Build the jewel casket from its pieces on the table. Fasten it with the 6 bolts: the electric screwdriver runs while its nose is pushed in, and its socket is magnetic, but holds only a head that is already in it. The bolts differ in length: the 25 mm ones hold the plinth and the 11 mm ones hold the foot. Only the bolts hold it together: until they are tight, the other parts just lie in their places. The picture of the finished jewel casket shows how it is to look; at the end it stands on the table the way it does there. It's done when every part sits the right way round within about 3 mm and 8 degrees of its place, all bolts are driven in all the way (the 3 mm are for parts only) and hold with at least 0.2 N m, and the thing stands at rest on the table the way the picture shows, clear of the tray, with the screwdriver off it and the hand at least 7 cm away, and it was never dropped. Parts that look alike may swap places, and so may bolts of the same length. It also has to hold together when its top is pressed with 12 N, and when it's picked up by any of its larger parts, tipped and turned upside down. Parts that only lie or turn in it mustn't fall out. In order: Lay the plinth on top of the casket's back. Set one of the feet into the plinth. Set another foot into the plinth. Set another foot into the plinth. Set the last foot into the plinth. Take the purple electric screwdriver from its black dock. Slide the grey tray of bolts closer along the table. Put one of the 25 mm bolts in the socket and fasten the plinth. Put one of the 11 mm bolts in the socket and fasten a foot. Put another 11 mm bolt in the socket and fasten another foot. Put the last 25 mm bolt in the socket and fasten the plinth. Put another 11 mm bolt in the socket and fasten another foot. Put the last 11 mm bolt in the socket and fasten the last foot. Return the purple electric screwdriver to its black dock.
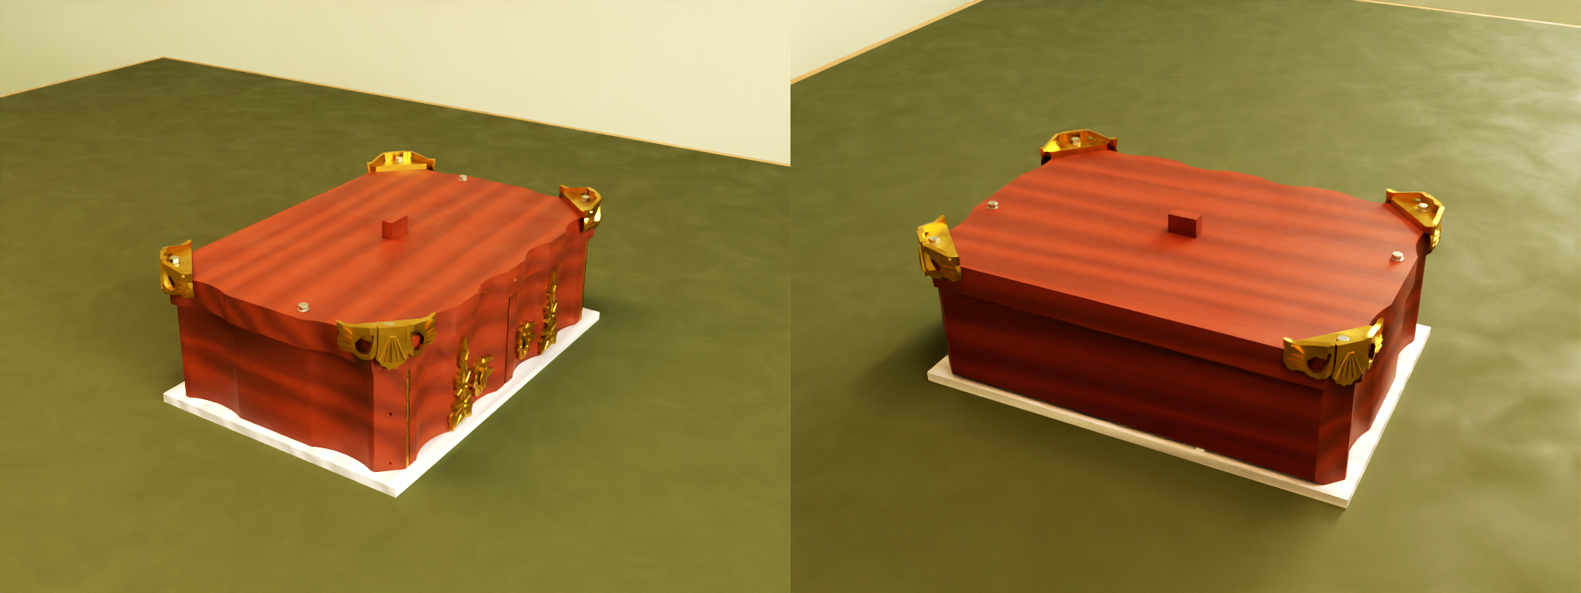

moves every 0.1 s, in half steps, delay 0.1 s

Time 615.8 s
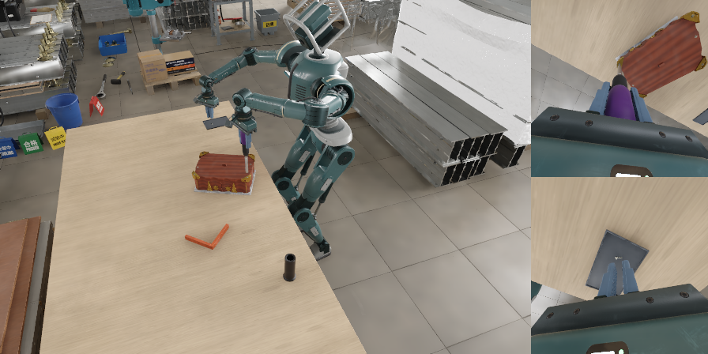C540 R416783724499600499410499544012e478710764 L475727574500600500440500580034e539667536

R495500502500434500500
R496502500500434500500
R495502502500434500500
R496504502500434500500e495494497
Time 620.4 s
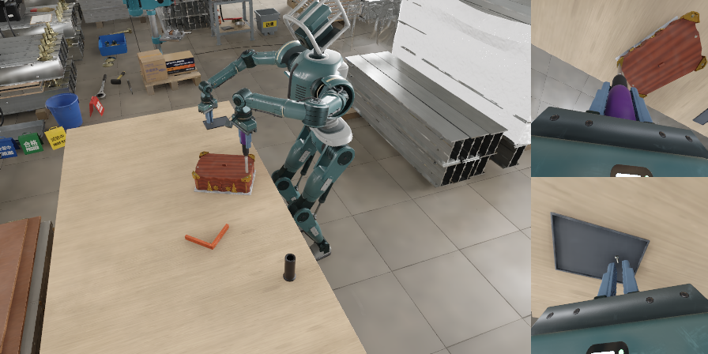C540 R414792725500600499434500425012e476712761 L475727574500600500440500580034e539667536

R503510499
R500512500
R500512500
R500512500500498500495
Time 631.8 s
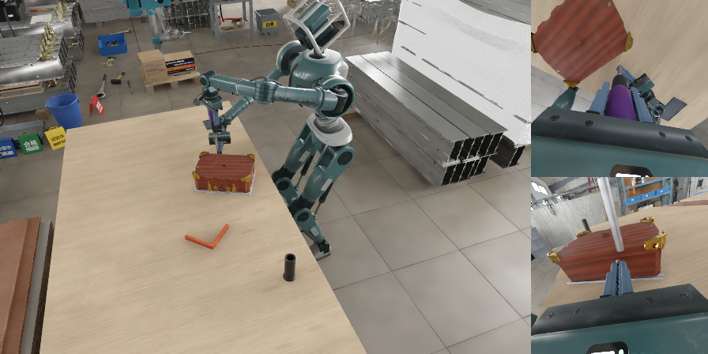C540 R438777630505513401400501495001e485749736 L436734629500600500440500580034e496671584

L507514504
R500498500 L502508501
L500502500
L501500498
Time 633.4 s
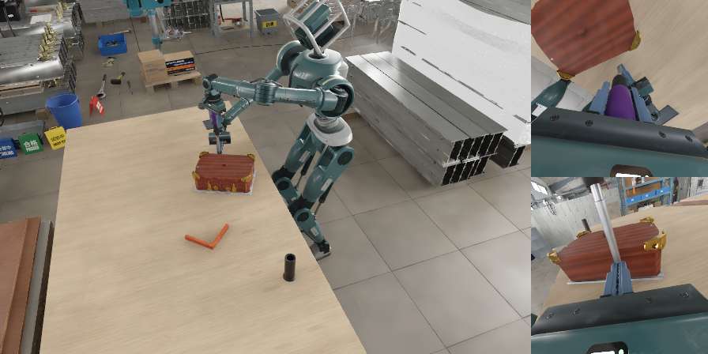C540 R438777630505513401400501495001e485749736 L438737630500600500425500566034e496672583

L497498501500460500500
L501498498502462501500
L504498498502462501500
L504498500500462500500
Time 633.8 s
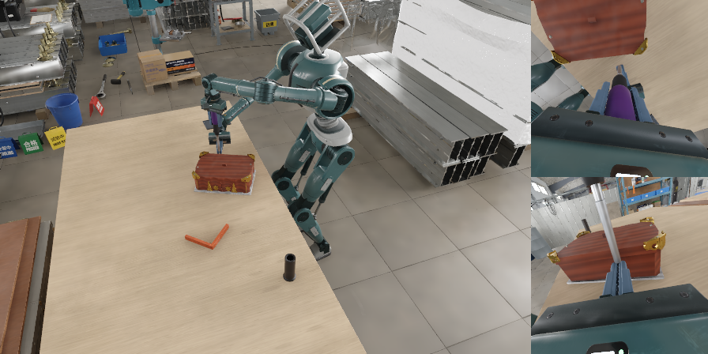C540 R438777630505513401400501495001e485749736 L438737630500600500409500542035e496671584

L502498504500460500500e502488508
L501498503501460498500
L499498502501462498500
L498498499501462498500
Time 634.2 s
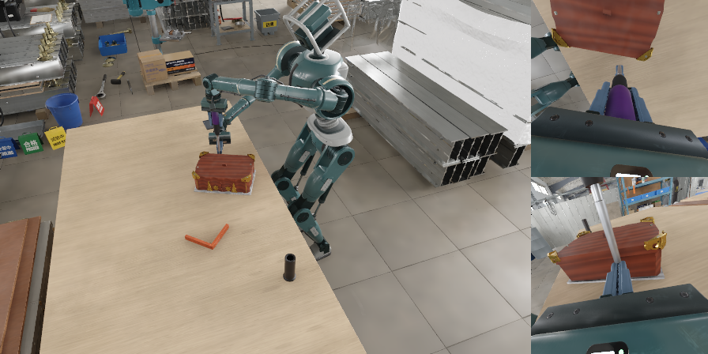C540 R438777630505512401400501495001e485749736 L438737630500600500401500514034e497669585

L501498498500460500500
L503498499500460500500
L503498499500462500500
L500498500501462498500
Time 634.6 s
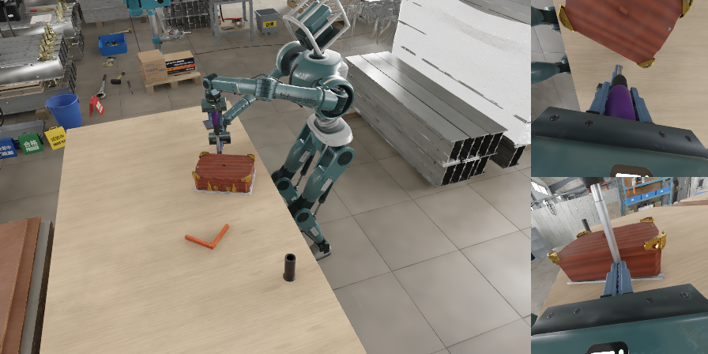C540 R438777630505513401400501495001e485749736 L438737630500600500401500485034e497668585

L500498500501468498500
L502498501501486498500
L502498501500504500500
hold
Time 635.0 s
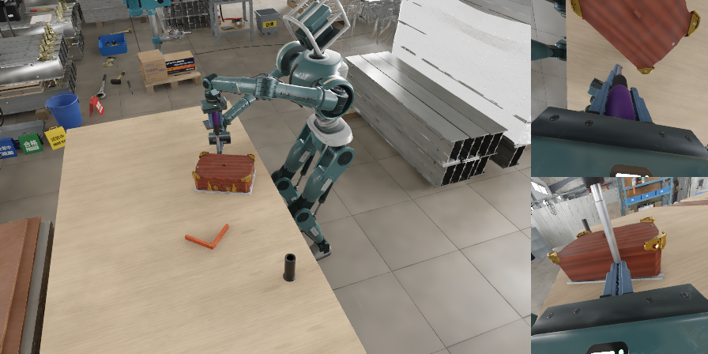C540 R438777630505513401400501495001e485749736 L438737630500600500406500465034e497668585

hold
hold
L500500500501500498500
hold
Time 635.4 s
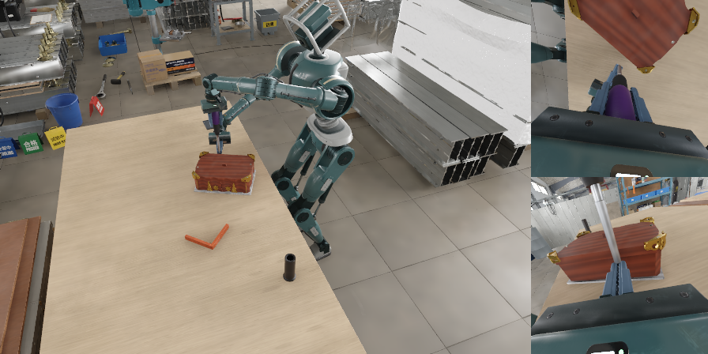C540 R438777630505513401400501495001e485749736 L438737630500600500405500468034e497668585

L502498501
L502498501
hold
hold
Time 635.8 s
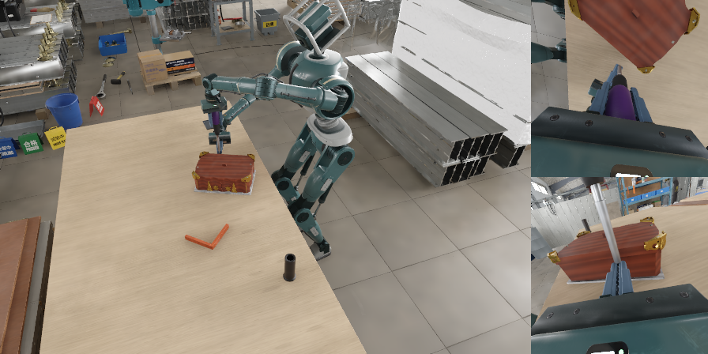C540 R438777630505513401400501495001e485749736 L438737630500600500405500468034e497668585

hold
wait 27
R500500500500500500515
R500500500500500500508
hold
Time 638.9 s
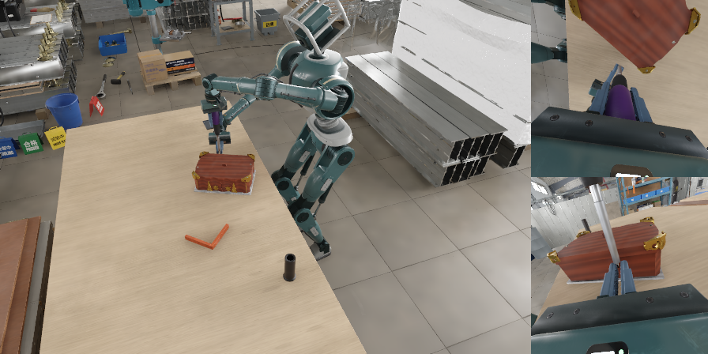C540 R438777630505513401400501495011e485749736 L438737630501600500405501468034e497668585

R499498513 L501482498
R497494533 L505460498
R498476552504498500500 L529450489
R500454560511494501500 L559454476
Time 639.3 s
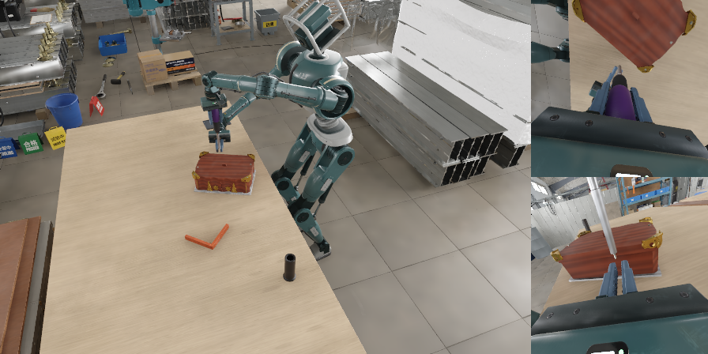C540 R437776634505513401400501495009e486749738 L439733630500600501405501468034e497666585

R502434557520488502500 L584464465e550446432
R506422554528484504500 L596474460
R508422560535480506500 L599486460
R508430567542476508500 L599496460
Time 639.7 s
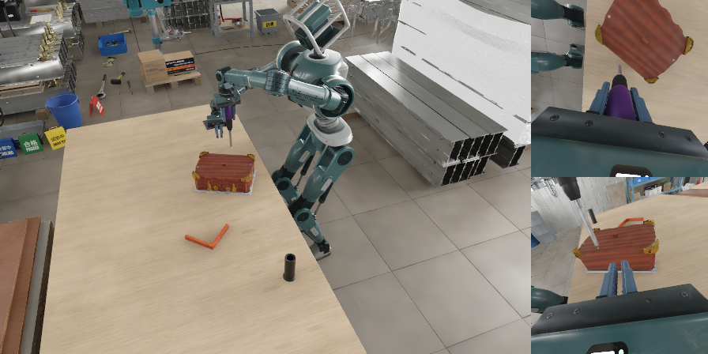C540 R438761646514529405401500486009e481735752 L457726622500600501405500468034e507656572

R510438575549474512500 L592504463
R510444584553470516500 L583510467
R509454590554470519500 L565512475
R506462591554468522500 L546512480e528492475
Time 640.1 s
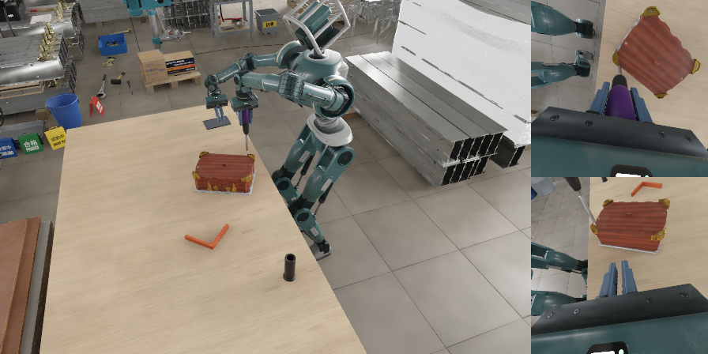C540 R440748663526562426406499467009e476716760 L475727615500600500405500468034e519653558

R505470593552468525500 L527508488
R502476593550468529500
R501482595551468531500
R501488592548468532500
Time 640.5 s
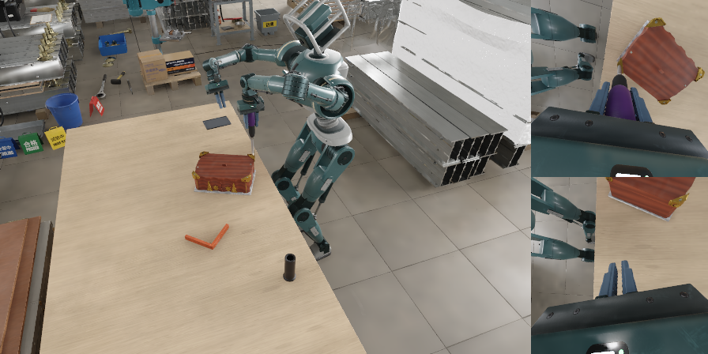C540 R442742683523589460416498446009e474705762 L480729612500600500405501468034e523652555

R499496587543470534500
R499502575536474530500
R498506561528480523500
R498506547521484519500 L500500500
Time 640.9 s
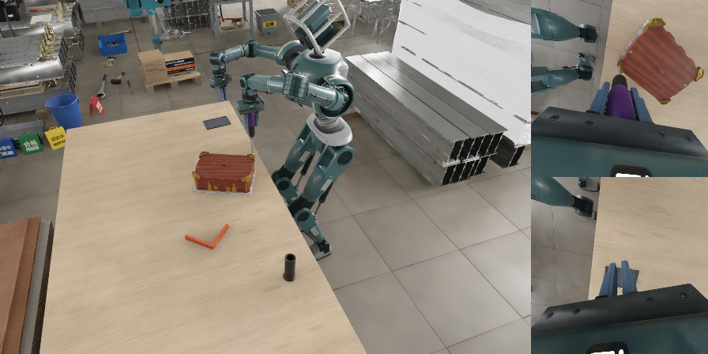C540 R442742700506599492428499431009e477700766 L480729613501600500405501468034e523652555

R500506528512490511500
hold
hold
hold
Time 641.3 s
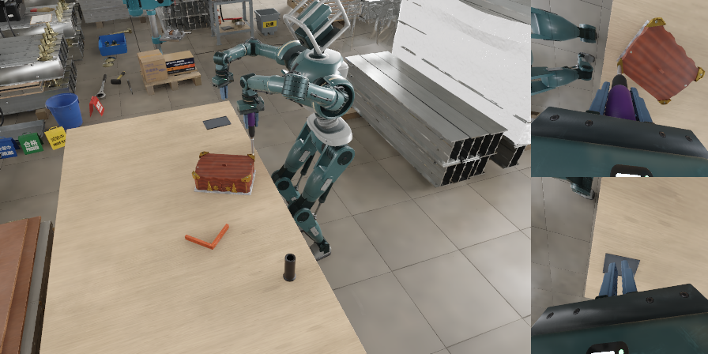C540 R441742705500600499432499426009e480699769 L480729613500600500405501468034e523652555

hold
hold
hold
hold
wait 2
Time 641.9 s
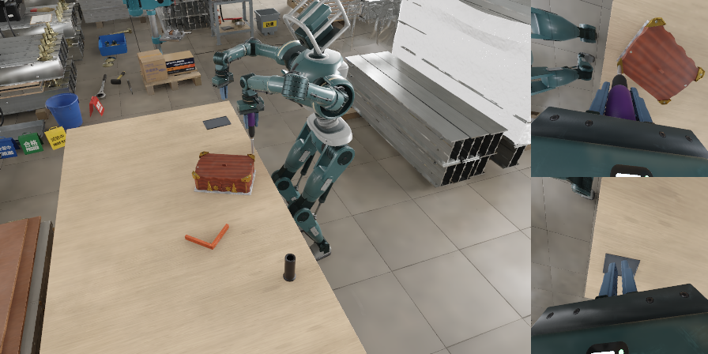C540 R441742705500600499432499426009e480699769 L480729613500600500405501468034e523652555

hold
hold
hold
hold
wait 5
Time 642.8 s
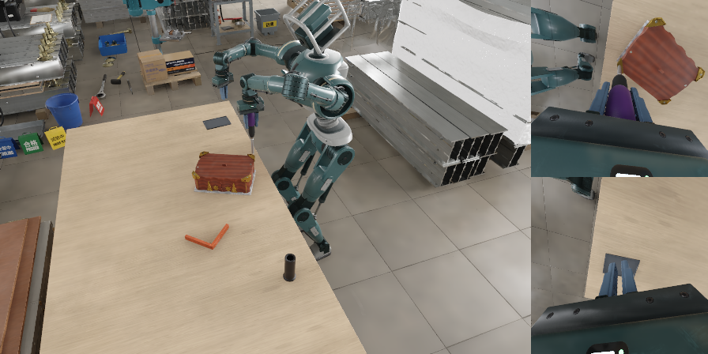C540 R441742705500600499432499426009e480699769 L480729613500600500405501468034e523652555

hold
L499500502
L497502505
L494506506
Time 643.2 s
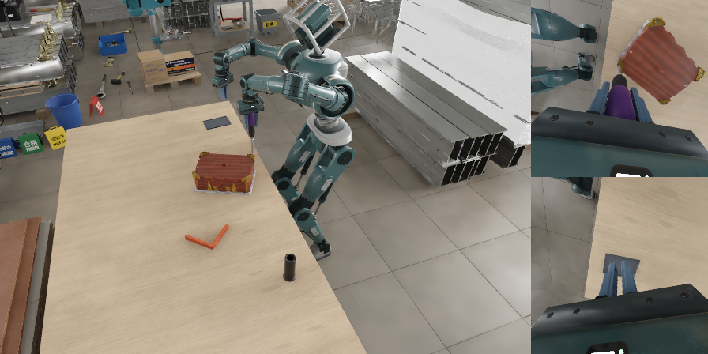C540 R441742705500600499432499426009e480699769 L480729613500600500405501468034e523652555

L495508504
L497506501
L500504500
L502502501
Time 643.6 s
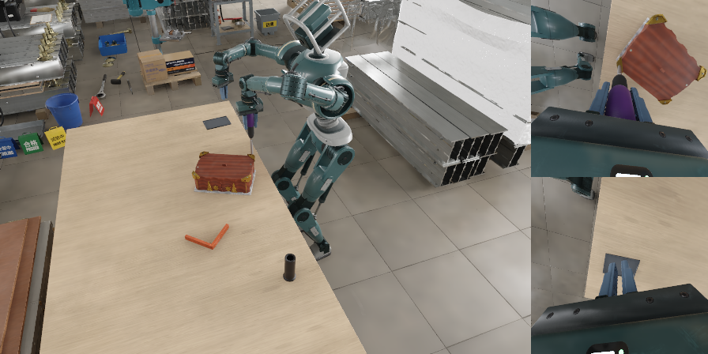C540 R441742705500600499432499426009e480699769 L479731613500600500405501468034e521653556

L502502501
L500502500
hold
hold
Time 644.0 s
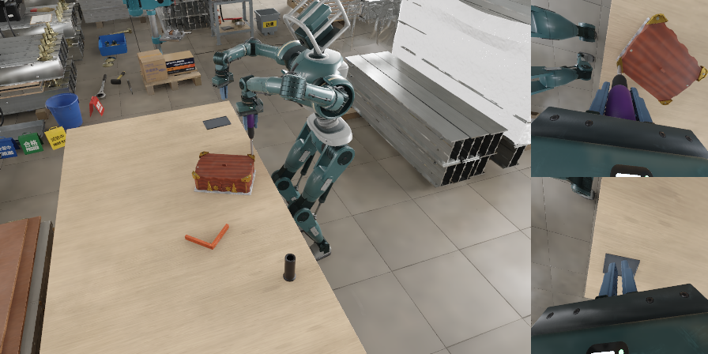C540 R441742705500600499432499426009e480699769 L479732614500600500405501468034e521653556

L500498500
hold
L503500499
hold
L501498503
L498498503
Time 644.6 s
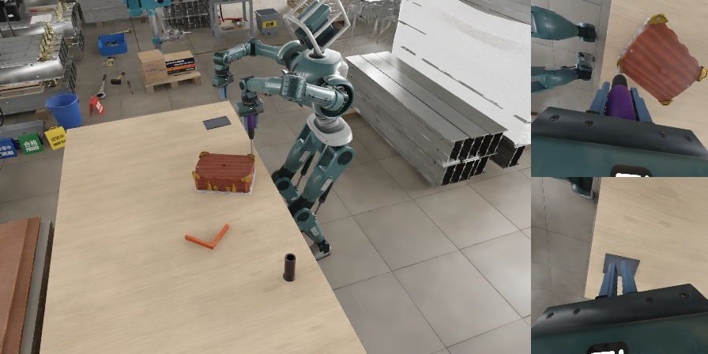C540 R441742705500600499432499426009e480699769 L479732613500600500405500468034e521653555

hold
hold
L501500498
L501504498
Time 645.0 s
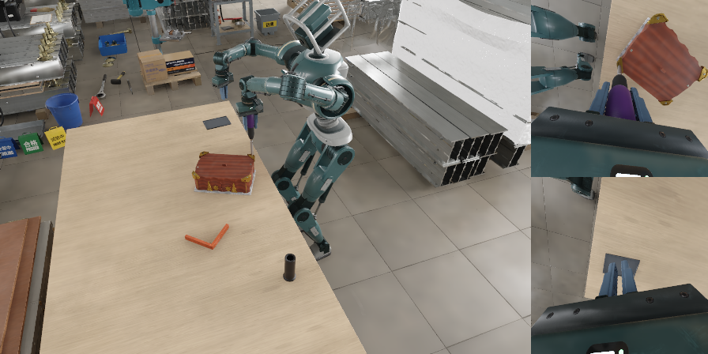C540 R441742705500600499432499426009e480699769 L479732614501600500405501468034e520653556

L500508500
L500510500
L500508500
L500498500
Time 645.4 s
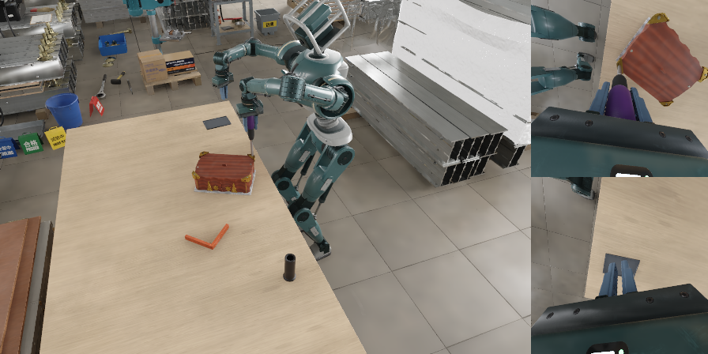C540 R441742705500600499432499426009e480699769 L479734614501600500405501468034e520654556

hold
hold
hold
hold
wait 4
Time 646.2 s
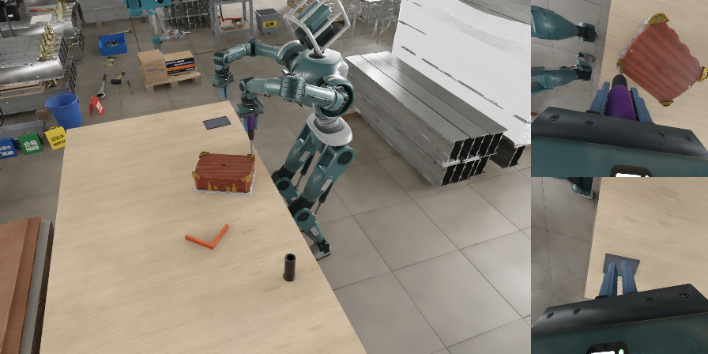C540 R441742705500600499432499426009e480699769 L479734614501600500405501468034e520654556

hold
L500500500
L500504500
L500508500
L500512500
L500512500
L500510500
L500510500
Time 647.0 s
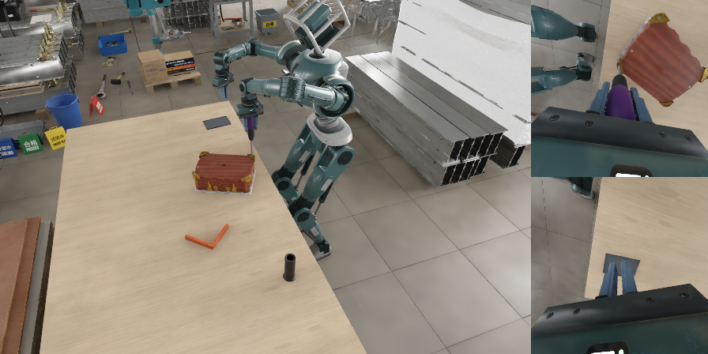C540 R442742705500600499432499426009e480699769 L479734614501600500405501468034e520654556

hold
hold
hold
hold
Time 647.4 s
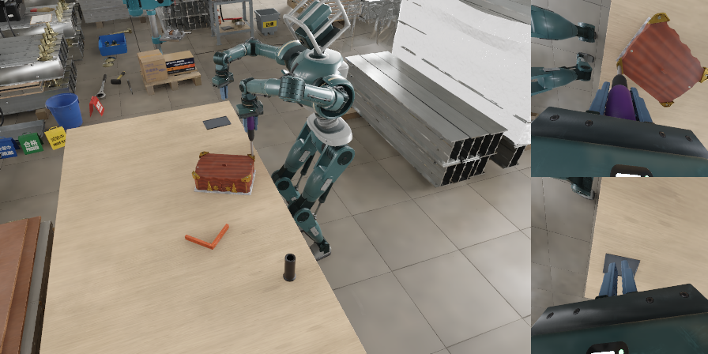C540 R442742705500600499432499426009e480699769 L479735614501600500405501468034e520654556

L500510500
hold
hold
hold
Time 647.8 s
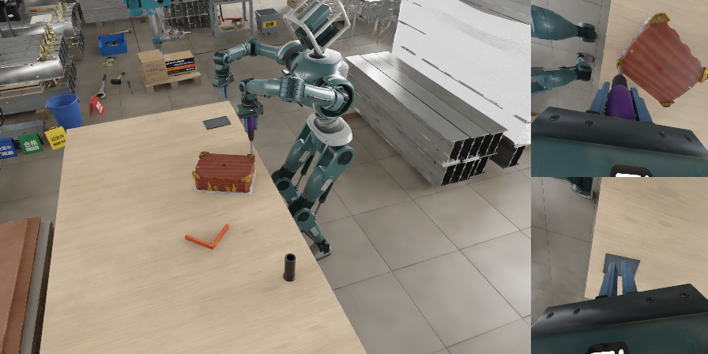C540 R442742705500600499432499426009e480699769 L479735614501600500405501468034e519654556

hold
hold
hold
hold
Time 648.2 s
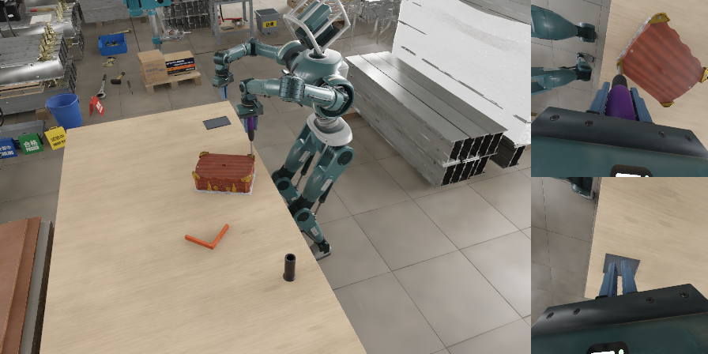C540 R442742705500600499432499426009e480699769 L479735614501600500405501468034e519654556

L500510500
hold
hold
hold
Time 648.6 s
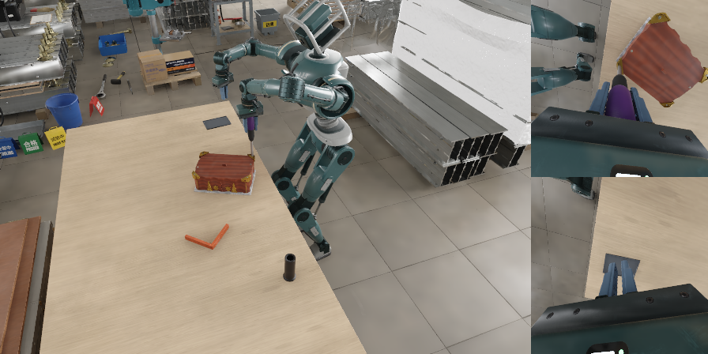C540 R442742705500600499432499426009e480699769 L479735614501600500405501468034e519654556

hold
hold
hold
hold
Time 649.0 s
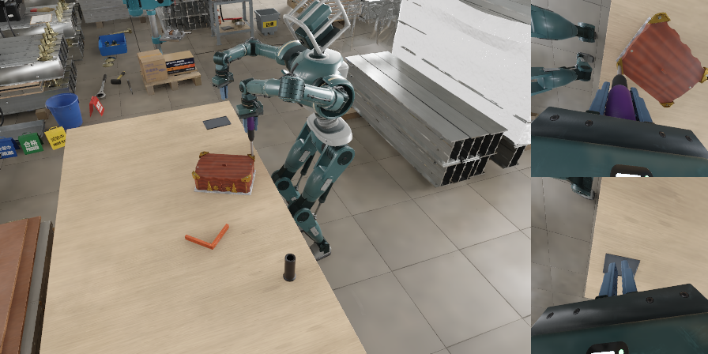C540 R442742705500600499432499426009e480699769 L479735614501600500405501468034e519654556

hold
L500510500
hold
hold
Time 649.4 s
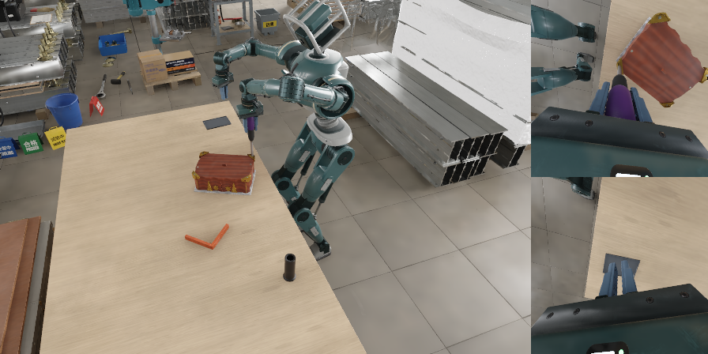C540 R442742705500600499432499426009e480699769 L479735614501600500405501468034e519655556

hold
hold
hold
hold
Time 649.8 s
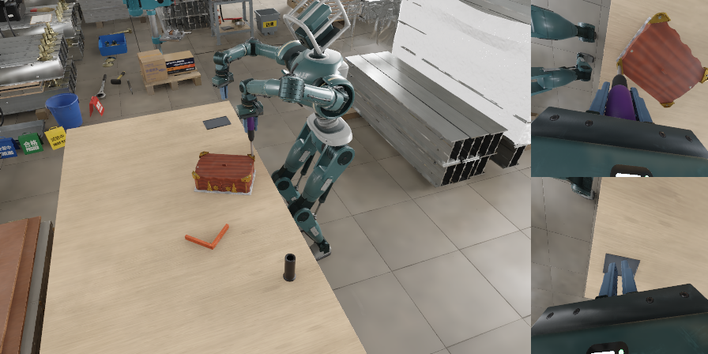C540 R442742705500600499432499426009e480699769 L479735614501600500405501468034e519655556

L500510500
hold
hold
hold
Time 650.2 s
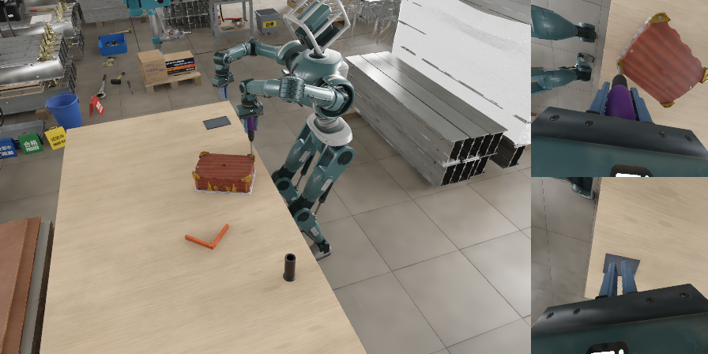C540 R442742705500600499432499426009e480699769 L479736614501600500405501468034e519655556

hold
hold
hold
hold
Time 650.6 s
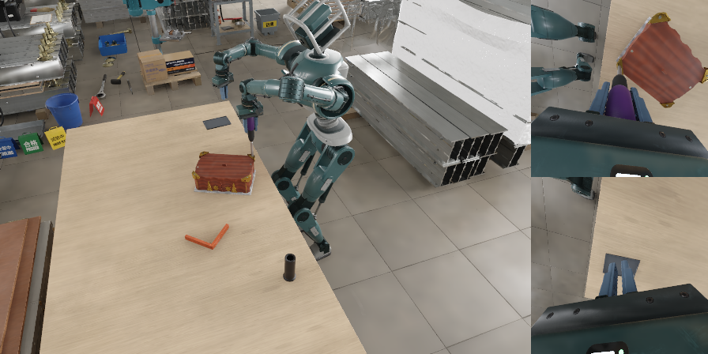C540 R442742705500600499432499426009e480699769 L479736614501600500405501468034e519655556

hold
hold
hold
hold
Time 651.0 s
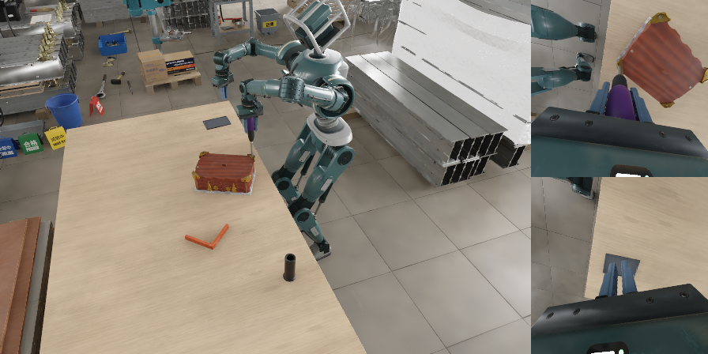C540 R442742705500600499432499426009e480699769 L479736614501600500405501468034e519655556

hold
hold
hold
hold
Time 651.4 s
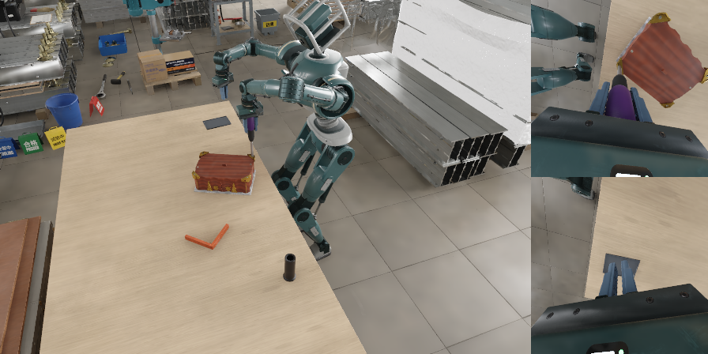C540 R442742705500600499432499426009e480699769 L479736614501600500405501468034e519655556

hold
L500506500
L500496500
L500482500
L501472498
L500462500
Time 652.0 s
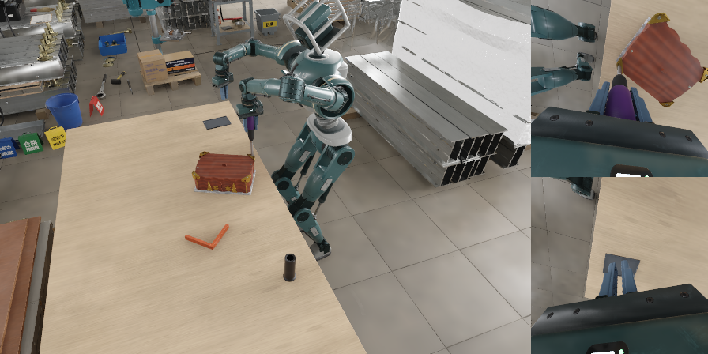C540 R441743705500600499432499426009e480699769 L479734614501600500405501468034e520654556

L500464500
L500472500
L500484500
hold
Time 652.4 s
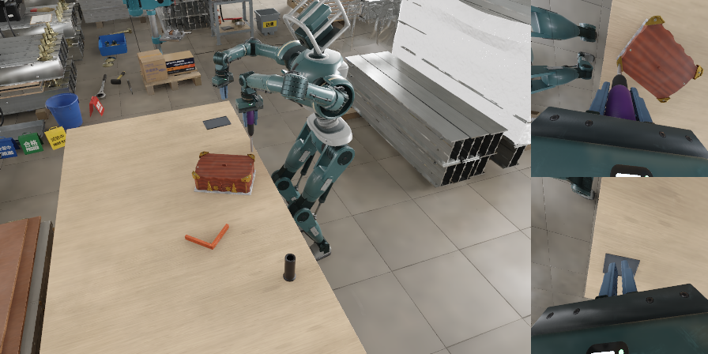C540 R441742705500600499432499426009e480699769 L479727613500600500405501468034e522652555

hold
hold
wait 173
L500494500
L500482500
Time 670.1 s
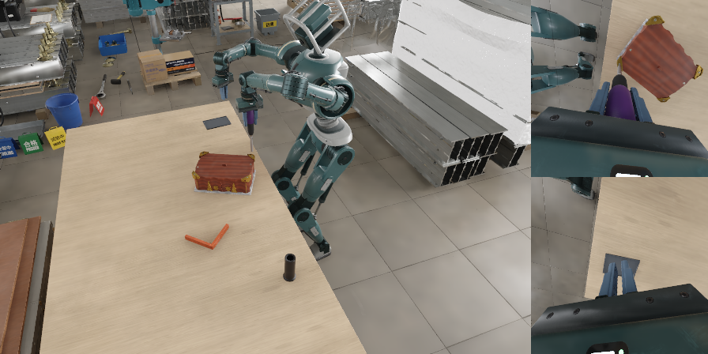C540 R441742705500600499432499426009e480699769 L479727614501600500405501468034e522652555

L500470500
L500464500
L502462501
L502466501e511482504
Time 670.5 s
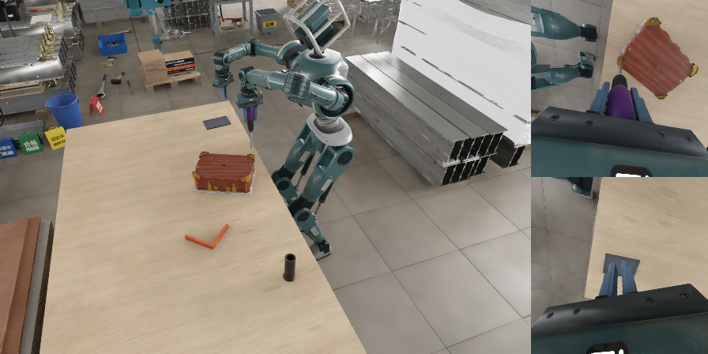C540 R441742705500600499432499426009e480699769 L479721614500600501405501468034e524650555

L500474500
L500486500
hold
hold
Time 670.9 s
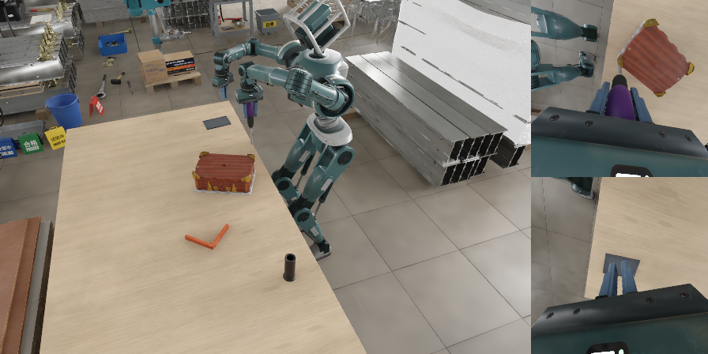C540 R441743705500600499432499426009e480699769 L479717614500600500405501468034e525648556

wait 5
B500503500
B500511500
B500519500
B500525500
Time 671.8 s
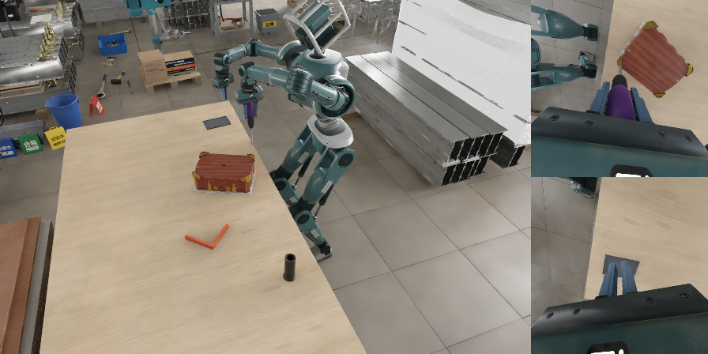C540 R442743703500600499432499426009e480699767 L480717612501600500405501468034e526648554

B500525499
B500521499
B500512500
hold
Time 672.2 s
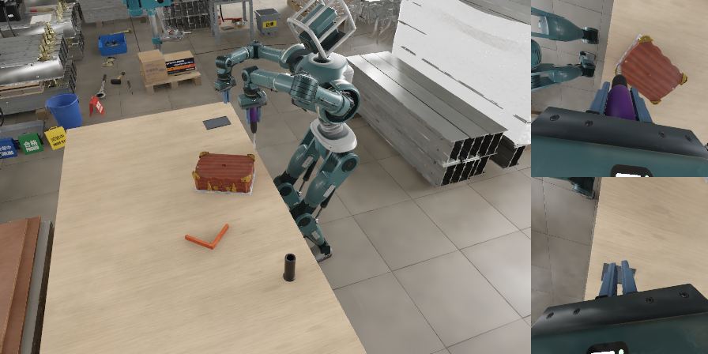C540 R446742693500600499432499427009e484699758 L483717602500600501405501468034e529648545

hold
hold
hold
hold
